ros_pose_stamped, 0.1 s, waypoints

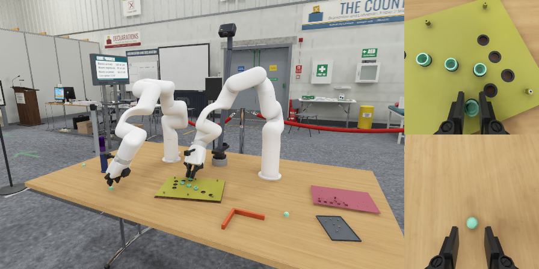R 574 -325 61, -6 -57 -82, -100 9 1, 34. L 325 -29 54, 57 -4 -82, -8 -100 0, 19. Camera 1371 569 547, -87 -44 -23, -45 89 -1
right_pose: {position: {x: 0.5742, y: -0.3245, z: 0.0610}, orientation: {x: 0.644, y: -0.704, z: 0.200, w: 0.223}}
right_gripper: {position: 0.0344}
left_pose: {position: {x: 0.3254, y: -0.0293, z: 0.0536}, orientation: {x: 0.953, y: -0.036, z: 0.301, w: 0.012}}
left_gripper: {position: 0.0185}

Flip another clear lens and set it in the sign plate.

right_pose: {position: {x: 0.5732, y: -0.3250, z: 0.0615}, orientation: {x: 0.644, y: -0.704, z: 0.200, w: 0.223}}
left_pose: {position: {x: 0.3237, y: -0.0298, z: 0.0508}, orientation: {x: 0.953, y: -0.037, z: 0.301, w: 0.012}}
left_gripper: {position: 0.0097}
